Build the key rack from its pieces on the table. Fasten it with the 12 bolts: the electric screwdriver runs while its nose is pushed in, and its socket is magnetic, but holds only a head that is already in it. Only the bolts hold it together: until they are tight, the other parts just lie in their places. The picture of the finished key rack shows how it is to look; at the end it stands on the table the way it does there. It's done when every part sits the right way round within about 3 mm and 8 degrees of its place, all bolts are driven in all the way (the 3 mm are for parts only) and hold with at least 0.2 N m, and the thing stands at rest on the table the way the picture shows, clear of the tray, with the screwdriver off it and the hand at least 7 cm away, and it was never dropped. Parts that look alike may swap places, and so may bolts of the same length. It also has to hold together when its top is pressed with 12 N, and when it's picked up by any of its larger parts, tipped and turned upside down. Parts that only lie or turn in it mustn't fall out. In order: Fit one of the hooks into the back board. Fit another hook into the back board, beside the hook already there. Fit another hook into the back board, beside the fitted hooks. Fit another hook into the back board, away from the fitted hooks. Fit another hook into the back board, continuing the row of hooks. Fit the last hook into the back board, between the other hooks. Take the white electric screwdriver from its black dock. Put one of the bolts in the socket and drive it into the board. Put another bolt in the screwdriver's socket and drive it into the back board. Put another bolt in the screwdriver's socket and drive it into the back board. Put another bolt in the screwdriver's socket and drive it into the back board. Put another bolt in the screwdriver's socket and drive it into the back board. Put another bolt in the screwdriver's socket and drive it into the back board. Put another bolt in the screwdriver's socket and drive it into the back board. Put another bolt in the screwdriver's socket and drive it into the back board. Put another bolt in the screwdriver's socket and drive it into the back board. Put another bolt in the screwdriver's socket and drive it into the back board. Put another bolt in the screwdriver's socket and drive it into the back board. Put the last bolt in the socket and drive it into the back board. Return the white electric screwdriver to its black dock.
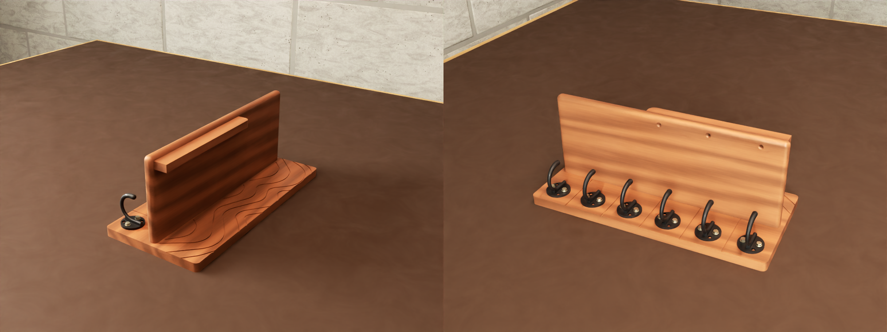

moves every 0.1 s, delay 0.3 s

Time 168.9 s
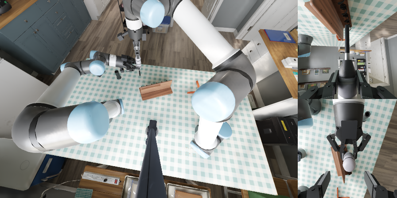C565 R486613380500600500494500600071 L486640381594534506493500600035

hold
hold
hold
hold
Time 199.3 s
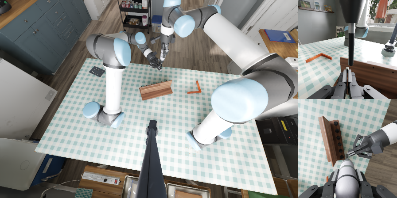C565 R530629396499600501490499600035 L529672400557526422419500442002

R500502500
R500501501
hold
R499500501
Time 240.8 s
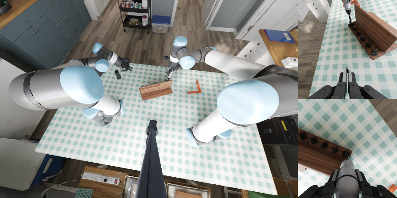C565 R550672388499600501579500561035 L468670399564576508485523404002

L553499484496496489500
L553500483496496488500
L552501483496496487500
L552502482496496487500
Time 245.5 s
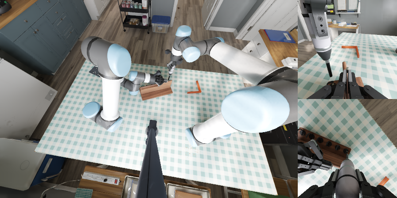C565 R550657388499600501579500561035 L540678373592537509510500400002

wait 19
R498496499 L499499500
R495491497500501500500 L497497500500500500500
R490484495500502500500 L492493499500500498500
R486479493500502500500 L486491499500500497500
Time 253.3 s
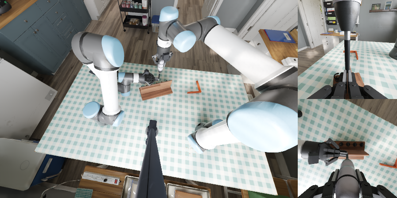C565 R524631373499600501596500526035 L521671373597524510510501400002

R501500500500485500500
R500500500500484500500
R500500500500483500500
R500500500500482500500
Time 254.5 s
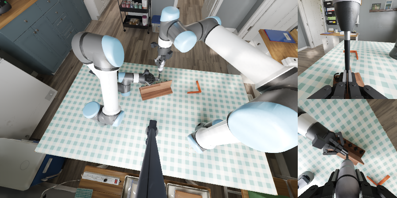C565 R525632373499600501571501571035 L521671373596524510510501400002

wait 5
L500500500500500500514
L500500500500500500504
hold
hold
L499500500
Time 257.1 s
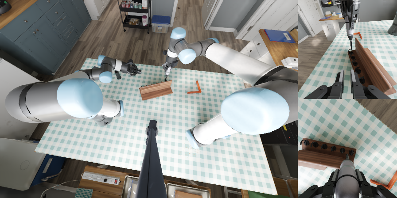C565 R543660385499600501590500544035 L482663388584553509503513401013

R501504500 L451508522502504516500
L450508521502504516500
L448509522502504516500
L449511522502504515500
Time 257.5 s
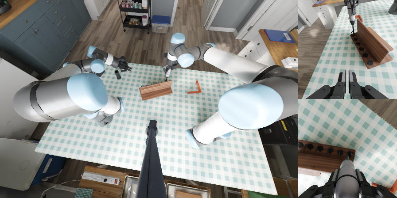C565 R544666386499600501591500542035 L461665397572569509494518402005

L451513521502504515500
L450514521502505515500
L450515521501505515500
L451515520501505515500
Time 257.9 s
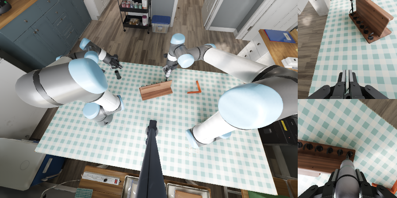C565 R545667386499600501591500542035 L440669406556582507485519403005

L452517520501505516500
L452518520501505516500
L453519520500504515500
L454522521500504515500
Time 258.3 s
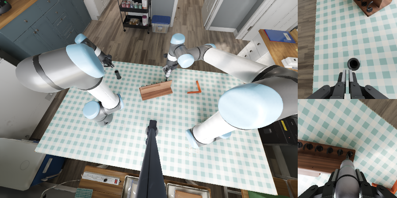C565 R545667386499600501591500542035 L419675414539592506473517405005

L456525520500505515500
L458528519500505514500
L463529517500505513500
L469530514500504512500
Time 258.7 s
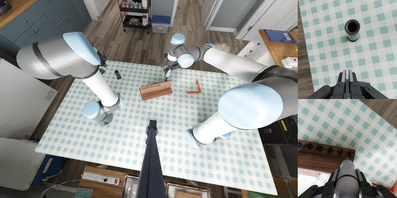C565 R545667386499600501591500542035 L399684423520598504463511408005

L477527511500503510500
L484523507500502507500
L491516505501501505500
L496511503
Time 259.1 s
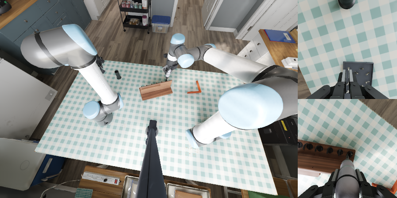C565 R545667386499600501591500542035 L383696430503600502455503411005

L499505502
hold
L500501500
hold
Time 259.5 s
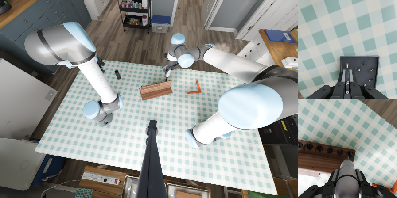C565 R545667386499600501591500542035 L378703432496600502453500412005

L500500500
hold
hold
hold
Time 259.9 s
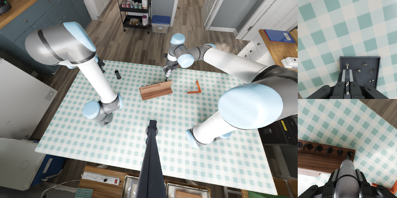C565 R545667386499600501591500542035 L378704432496600502453500412005

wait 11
L500501500
R501500501 L500502500
R502501501 L500504500
R503502501 L500505501
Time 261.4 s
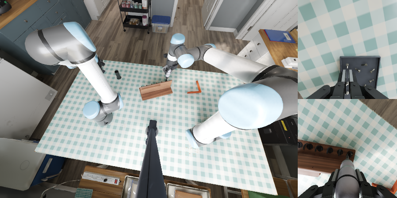C565 R545667386499600501591500542035 L378704432496600503453500412005

R502502501 L500506501
R501502501 L500506500
R500502501 L500506499
R500502500 L500505500
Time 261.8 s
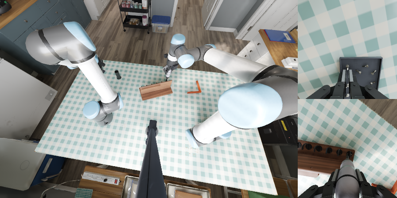C565 R545668386499600501591500542035 L378706432496600502453500411005

R500501500
hold
hold
R500499500 L500501500500500500495
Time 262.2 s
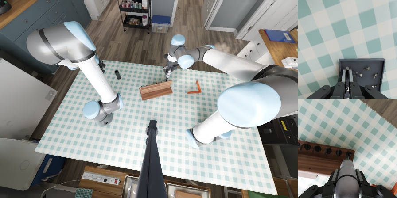C565 R545669387499600501591500542035 L378708432496600502453500412004

hold
hold
hold
hold
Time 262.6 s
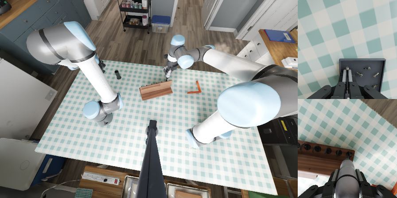C565 R545669387499600501591500542035 L378708432496600502453500412002

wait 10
R500500500 L500498500
R500501500 L500495500
R500503500 L502489499
R500504500 L504484498500500499500
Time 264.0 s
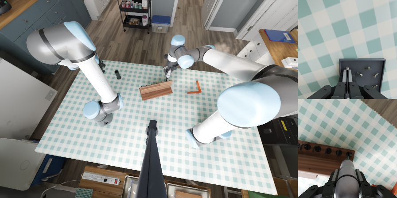C565 R545669387499600501591500542035 L378708432496600502453500412002

R500504500 L509477497501499497500
R500505500 L516473494500497495500
L525470491500497493500
R500504499 L533470488500496491500
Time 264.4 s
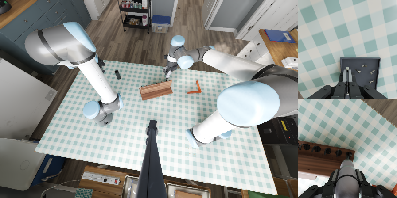C565 R546670387499600501591500542035 L380702431497600503454501411002

L540471485500495489500
L544474484500495488500
R500504500 L547478483500495488500
L550481482499495488500
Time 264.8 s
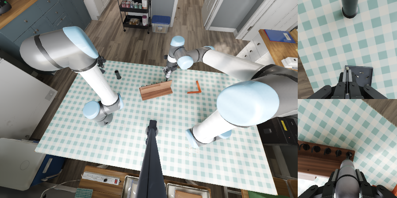C565 R546671387499600501591500542035 L392690427507600504459507409002

L552482482499495487500
L553483482500496487500
L553485482500496487500
L552486483499495487500
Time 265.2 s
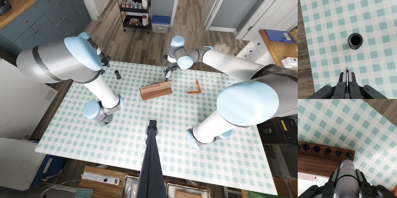C565 R546671387499600501591500542035 L412680419523597505468512406002

L552487483498495487500
R500504499 L551488483498496488500
L551489482499496487500
L551489481499496487500
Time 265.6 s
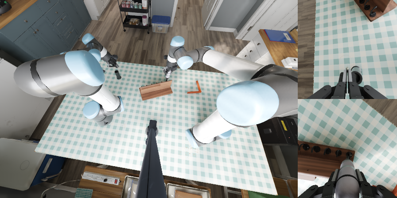C565 R546671387499600501591500542035 L434673411539592507477517404002

L551490480498496487500
L551491478498496487500
R501504500 L551492479498496487500
L552493479498496487500
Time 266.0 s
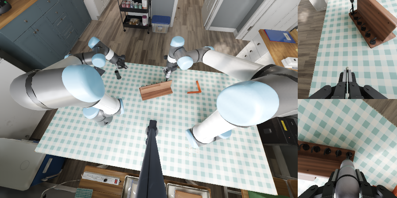C565 R546671387499600501591500542035 L457668403554584508486517402002

R500504500 L553494480497497487500
L552495481497497487500
L553497482497497487500
R500504500 L553500482498497487500
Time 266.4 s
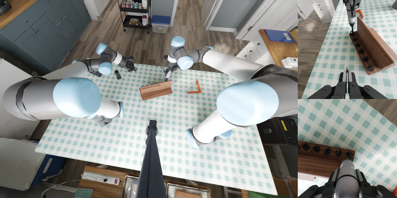C565 R546671387499600501591501542035 L479665393567574508495515401002

L554503481497497487500
L553505480497497486500
L552508480497497486500
L551511480497498486500
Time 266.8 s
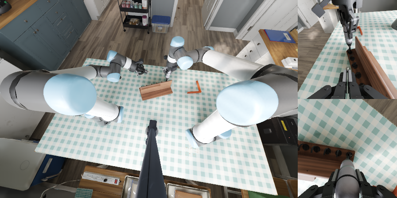C565 R545672387499600501591500542035 L501664385578562508502511401002

L546516482497499487500
L537519485497499488500
L528520489497499490500
L520519492498499493500
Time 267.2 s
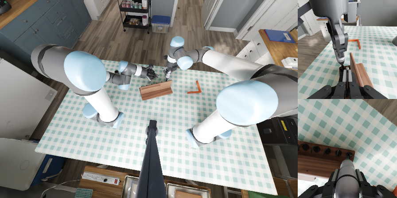C565 R545672387499600501591500542035 L523668377587548509508505400001

L511513496499500496500
L505509499
L502505500
hold
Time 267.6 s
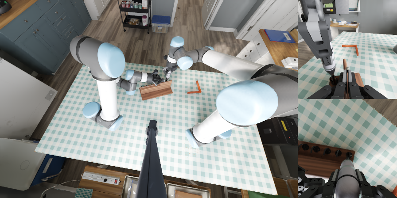C565 R546672387499600501591500542035 L534676372592539509510500400001

hold
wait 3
L500501500
L500502500
L500503500
